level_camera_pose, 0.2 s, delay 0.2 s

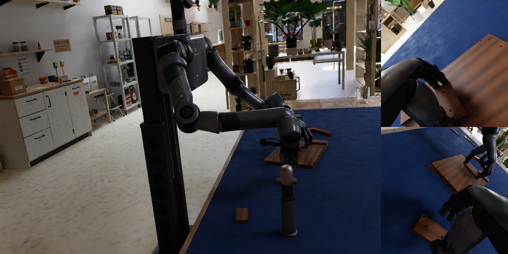R 310 534 1218, 0 100 0, 29 0 96, 45, tips 17 16 124, 26 78 124, 6 78 125, -13 40 67. L 439 529 1508, -1 100 0, -84 0 54, 66, tips 16 -6 124, 27 -88 125, 6 -89 125, -14 -43 56. Base. Camera 576, -3 25 97, 99 11 0
R578634554500600500529500596045t500500500i500500500m500500500r500500500 L610632627499600500416500554066t500500500i500500500m500500500r500500500 B500500500

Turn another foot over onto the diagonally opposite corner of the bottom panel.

L609633627500600500416500554051t501491500i500504500m500505500
